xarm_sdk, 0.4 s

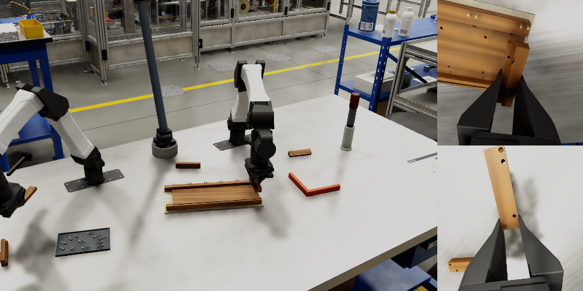R 158 -557 61, -28 17 -95, 64 77 -5, 21. L 412 137 57, 11 -4 -99, 38 92 0, 21. Camera 1417 -640 873, -75 47 -48, 52 85 2
right.set_servo_cartesian([157.9, -557.1, 60.9, -176.8, -18.7, 139.1])
right.set_gripper_position(242)
left.set_servo_cartesian([411.6, 137.2, 56.7, 179.7, 6.4, 157.6])
left.set_gripper_position(235)

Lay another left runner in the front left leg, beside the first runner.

right.set_gripper_position(129)
left.set_servo_cartesian([411.8, 137.2, 54.5, 179.8, 6.8, 157.6])
left.set_gripper_position(122)
